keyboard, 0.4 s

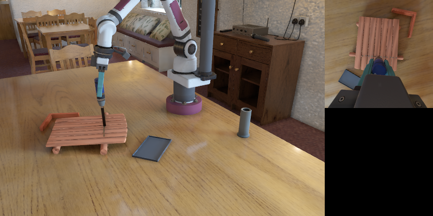R -241 372 991, -19 98 -2, -14 0 99, 30. Camera 550, -1 41 91, 100 1 0

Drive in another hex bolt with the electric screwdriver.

> d1 r2 x10
